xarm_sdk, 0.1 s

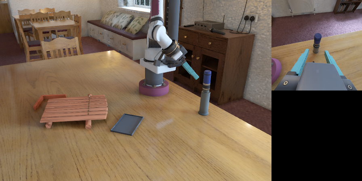R 6 315 202, -63 22 -75, 32 95 0, 56. Camera 664 1038 550, -43 -81 -41, -88 47 -1
arm.set_servo_cartesian([5.6, 315.4, 202.1, 179.9, -41.8, 161.2])
arm.set_gripper_position(599)

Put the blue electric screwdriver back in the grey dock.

finish()
